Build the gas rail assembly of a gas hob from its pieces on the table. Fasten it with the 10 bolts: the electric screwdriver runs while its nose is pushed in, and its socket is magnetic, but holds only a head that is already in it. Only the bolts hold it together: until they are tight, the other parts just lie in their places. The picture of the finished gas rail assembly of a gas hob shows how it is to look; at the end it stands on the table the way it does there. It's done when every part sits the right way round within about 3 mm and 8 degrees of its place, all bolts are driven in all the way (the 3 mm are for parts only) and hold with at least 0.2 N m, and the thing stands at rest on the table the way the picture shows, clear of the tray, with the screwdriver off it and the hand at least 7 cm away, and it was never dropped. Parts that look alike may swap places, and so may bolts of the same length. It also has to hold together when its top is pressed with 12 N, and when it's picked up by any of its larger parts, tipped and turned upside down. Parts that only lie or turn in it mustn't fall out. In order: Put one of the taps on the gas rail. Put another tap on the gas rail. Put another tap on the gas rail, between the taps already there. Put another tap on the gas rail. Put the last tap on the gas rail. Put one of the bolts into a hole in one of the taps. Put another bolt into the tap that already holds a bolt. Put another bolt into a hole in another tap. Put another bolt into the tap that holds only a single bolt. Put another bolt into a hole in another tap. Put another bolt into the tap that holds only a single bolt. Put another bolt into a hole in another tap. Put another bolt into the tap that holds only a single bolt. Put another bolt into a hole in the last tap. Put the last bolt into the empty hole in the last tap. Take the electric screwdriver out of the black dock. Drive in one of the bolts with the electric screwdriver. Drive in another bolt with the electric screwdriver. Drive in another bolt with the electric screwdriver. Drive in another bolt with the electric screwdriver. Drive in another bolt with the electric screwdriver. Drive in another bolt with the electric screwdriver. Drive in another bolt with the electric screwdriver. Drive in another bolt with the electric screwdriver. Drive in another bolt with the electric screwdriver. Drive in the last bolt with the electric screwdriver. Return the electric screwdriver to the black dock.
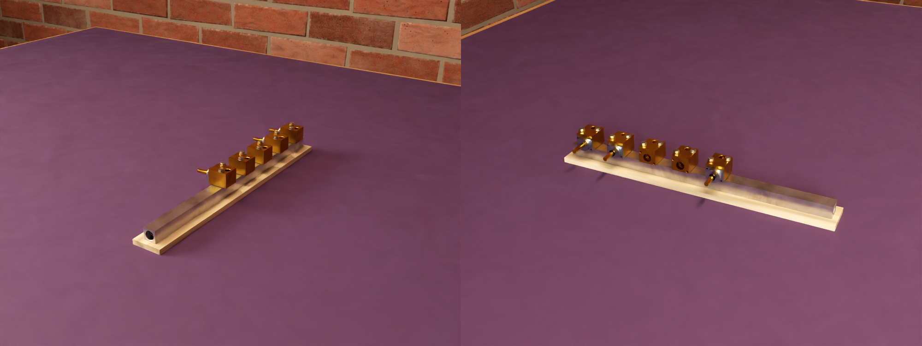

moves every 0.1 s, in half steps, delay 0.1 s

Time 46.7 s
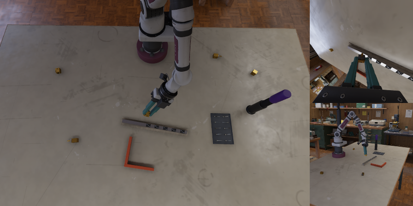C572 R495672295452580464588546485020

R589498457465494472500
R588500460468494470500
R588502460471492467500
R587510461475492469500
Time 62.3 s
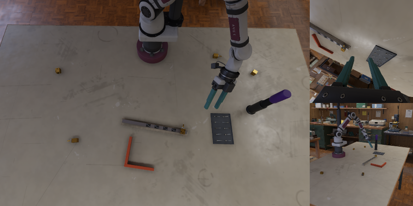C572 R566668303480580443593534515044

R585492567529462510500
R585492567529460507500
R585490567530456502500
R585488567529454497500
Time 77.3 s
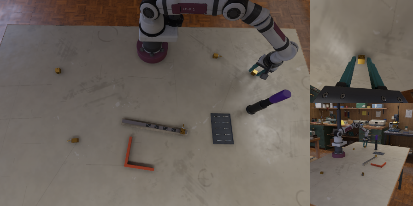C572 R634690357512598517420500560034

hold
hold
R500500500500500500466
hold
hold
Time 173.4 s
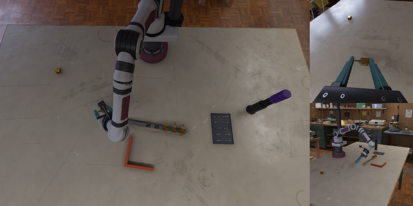C572 R441679304452571551585526545045

R542490489465538518500
R542492489465538518500
R541494490467538516500
R542496489467538516500
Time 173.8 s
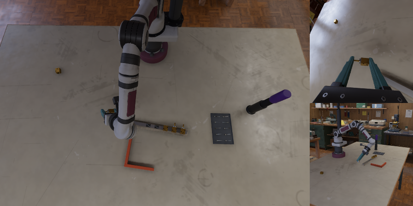C572 R450677301455577544588545511045

R542496489467538516500
R544496488467536516500
R541496487467536516500
R542496489465538518500
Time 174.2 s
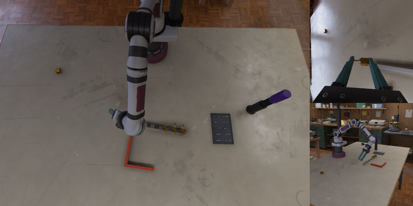C572 R459676299455582537580555475045

R542496489465538518500
R542496489467538516500
R542496489467538516500
R542498489465538518500
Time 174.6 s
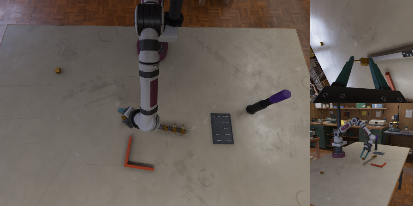C572 R468675296453584528560554441045

R541500487465536518500
R541500487467536516500
R541500487467538516500
R542502489465538518500
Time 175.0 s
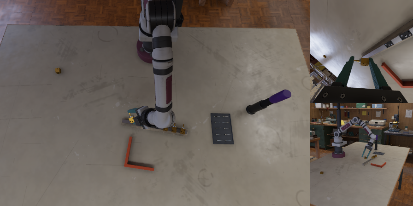C572 R477675293448583520534542416045

R544504488465536518500
R542506489465536518500
R543512486465538518500
R546520486467536516500
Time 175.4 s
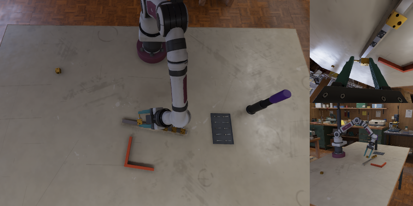C572 R486676290441580515504521402045

R538530490473528511500
R526540494484516505500
R513534497493506503500
R506520498
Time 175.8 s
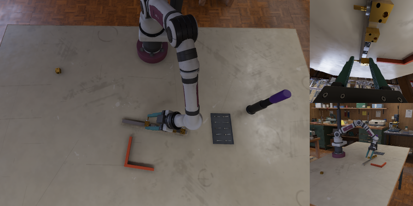C572 R493682288437576513483502402045

R500508497499500498500
hold
hold
hold
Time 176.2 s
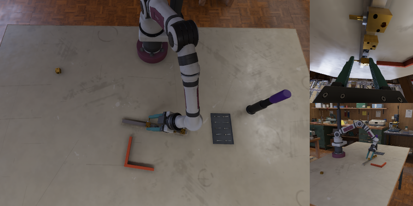C572 R494684288437576512482500402045

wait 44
R501502502
R500506503
R498506501
R500506500
R500506500
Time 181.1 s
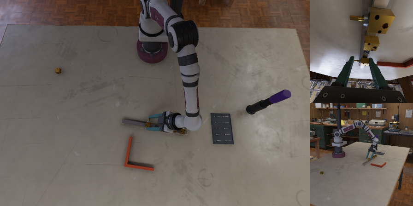C572 R494685288437576512482500402045

R500506500
hold
hold
hold
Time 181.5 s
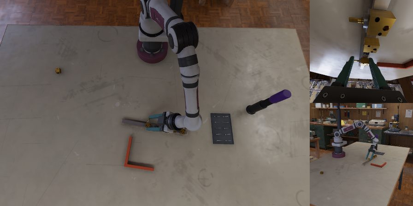C572 R494686288436576512482500402045

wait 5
R500502500500500500514
R500502500500500500508
hold
hold
hold
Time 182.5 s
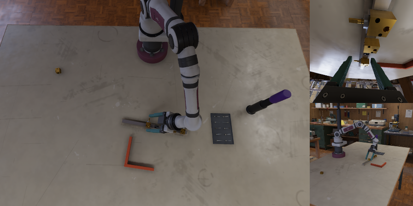C572 R494687288436576512482500402053

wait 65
R500498500
R500494500
R498480501
R498460501
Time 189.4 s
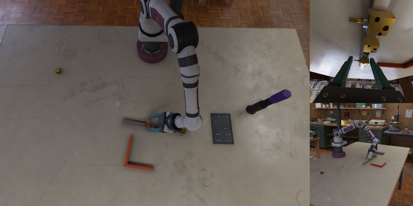C572 R494686288436576512482500402053

R480448514
R450448530500502500500
R427460543500506497500
R418474551499508496500
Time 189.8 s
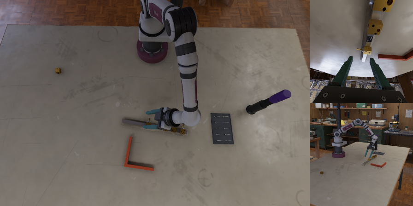C572 R489676291437577511482500402053

R412482553499508496500
R410486554499510496500
R410490554499510496500
R412492553499510496500
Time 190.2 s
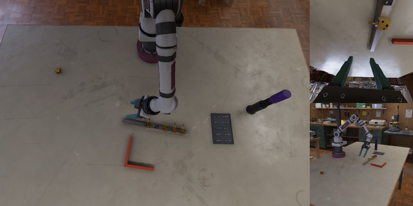C572 R470672302441580514476499403053

R410490554499510496500
R409490556499508496500
R407490554499508496500
R407490554499510496500
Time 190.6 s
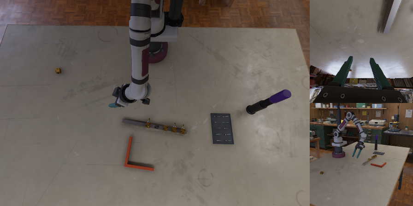C572 R451670314446583516470499405053

R409490556499510496500
R409490556499508496500
R409490556500508497500
R409490556499508498500
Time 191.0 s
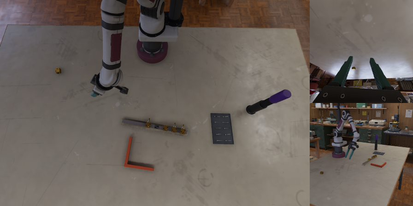C572 R432668325451586518464499407053

R407490554497510497500
R407490554499510496500
R407492554499508496500
R407492554499508496500
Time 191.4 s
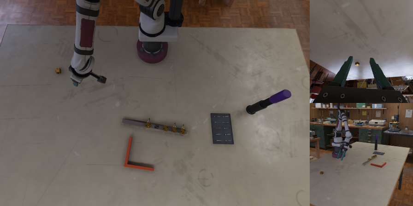C572 R413666337457588520458500409053

R407496554500508497500
R407502554499508498500
R412512550499508498500
R422526547499506498500
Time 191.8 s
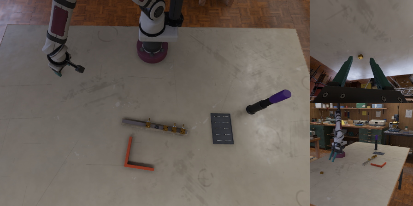C572 R393666349462590521452500412053

R442536536500504500500
R464542522
R482534509
R494520502
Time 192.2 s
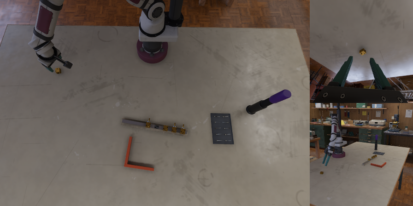C572 R381673357464591522449501414053

R497508500
hold
R500502500
hold
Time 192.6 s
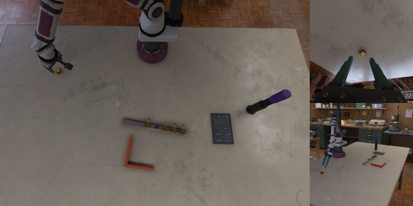C572 R380675357463590522449500414053

hold
hold
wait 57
R500500500499500498481
R500496500
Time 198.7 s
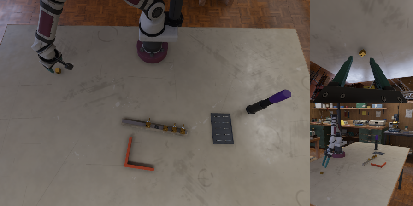C572 R380675357463590522450500414053

R500492500500500500500
R498480501500502500500
R496464501500504500500
R491476505495518497500
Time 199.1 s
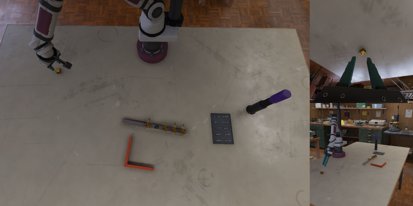C572 R380672357464591522449500414034

R485504507488534492500
R483522508487544490500
R487526506487546490500
R487526506486546488500
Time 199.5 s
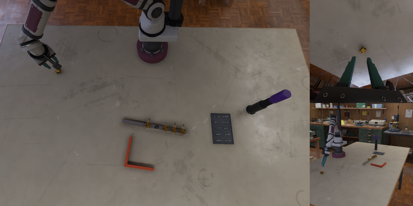C572 R377673358475594523429498430034

R487528506484546490500
R489528506485546491500
R491528505485546491500
R490532503488540492500
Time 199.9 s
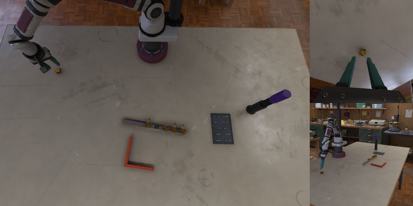C572 R374679360490598519409498459034

R494534502491530495500
R498528501493518498500
R499516498
R500508500
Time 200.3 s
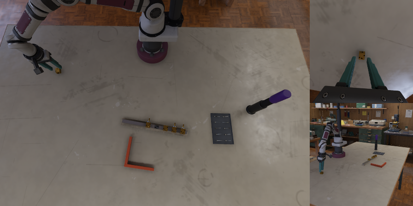C572 R373685360497599514402500478034

R500502500
hold
hold
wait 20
R500506500
